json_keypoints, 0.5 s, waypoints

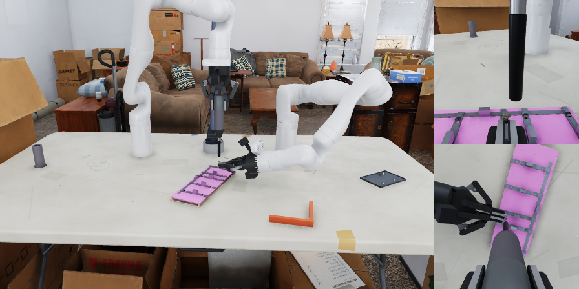R 354 40 309, -1 0 -100, -13 -99 0, 38. L 371 63 81, -41 -88 -26, -91 42 0, 2. Camera 1581 91 585, -94 -4 -33, -5 100 0
{"right": {"points": [354.8, 40.6, 429.3, 357.3, 68.9, 309.1, 349.8, 11.6, 309.4]}, "left": {"points": [420.0, 167.8, 112.6, 361.4, 67.2, 81.2, 381.5, 58.0, 81.2]}}

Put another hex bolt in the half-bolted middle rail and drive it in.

{"right": {"points": [361.5, 40.3, 421.8, 363.2, 63.7, 301.7, 357.3, 16.0, 301.9]}, "left": {"points": [420.1, 167.8, 112.6, 361.6, 67.2, 81.3, 381.3, 58.1, 81.3]}}
